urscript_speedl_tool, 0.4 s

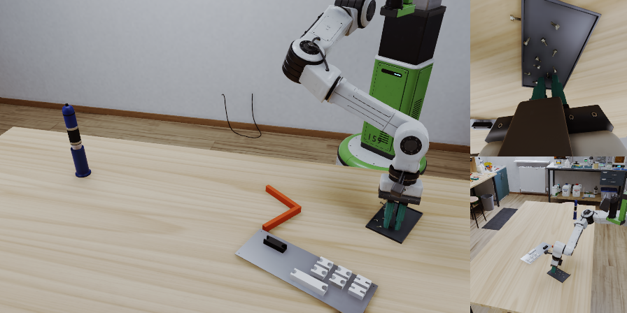R 398 696 794, -6 98 -17, 95 0 -31, 15. Base. Camera 721, 0 53 85, 100 0 0

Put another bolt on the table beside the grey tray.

speedl(in_tool([0.000, 0.001, 0.017, 0.00, 0.00, 0.00]), a=5)
rq_move(238)
set_base([0.000, 0.000, 0.000])
